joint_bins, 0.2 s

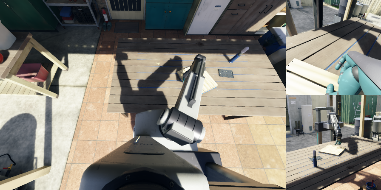R joints 28 73 176 2 -107 -130, 486 -261 45, -31 -32 -89, -38 90 -19, 21, tips 16 20 105, 17 77 105, 7 36 87, -8 32 78, -18 33 70. Torso joints 690. Base. Camera 10 172 884, 36 1 -93, 3 -100 0

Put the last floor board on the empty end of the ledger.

139 129 116 145 133 136 44 128 130 128 127 127 129 128 128 128 128 128 128 128 128 128 128 128 128 128
